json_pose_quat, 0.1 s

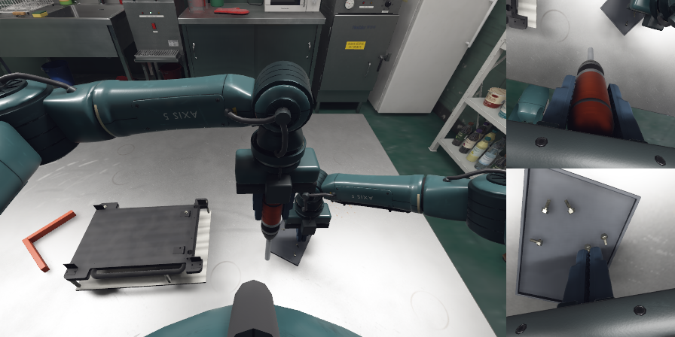R 469 -134 775, -3 0 -100, 1 -100 0, 2. L 357 -31 1048, 0 0 -100, 3 -100 0, 34. Base. Head 0 44. Camera 111 0 1385, 72 0 -69, 0 -100 0
{"right": {"position": [0.469, -0.134, 0.775], "rotation": [0.001, 1.000, 0.006, -0.014], "gripper": 0.002}, "left": {"position": [0.357, -0.031, 1.048], "rotation": [0.001, -1.000, -0.016, 0.000], "gripper": 0.034}, "base": [0.000, 0.000, 0.000], "head": [0.001, 0.767]}

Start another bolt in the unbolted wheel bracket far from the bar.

{"right": {"position": [0.468, -0.135, 0.779], "rotation": [0.001, 1.000, 0.006, -0.015], "gripper": 0.004}, "left": {"position": [0.357, -0.031, 1.050], "rotation": [0.002, -1.000, -0.016, 0.000], "gripper": 0.024}}
